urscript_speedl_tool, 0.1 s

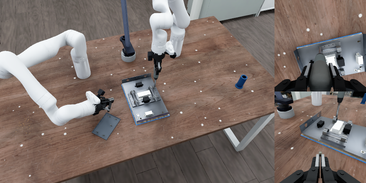R -139 1007 731, 59 49 64, 73 0 -68, 2. L 120 901 876, 1 100 -1, 9 -1 -100, 34. Camera 1096, 1 78 62, 100 -1 0

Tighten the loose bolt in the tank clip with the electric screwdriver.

speedl(in_tool([0.000, 0.000, 0.000, 0.00, 0.00, 0.00]), a=5) # right
rq_move(255) # right
speedl(in_tool([0.001, 0.002, 0.025, 0.00, 0.00, 0.00]), a=5) # left
rq_move(254) # left
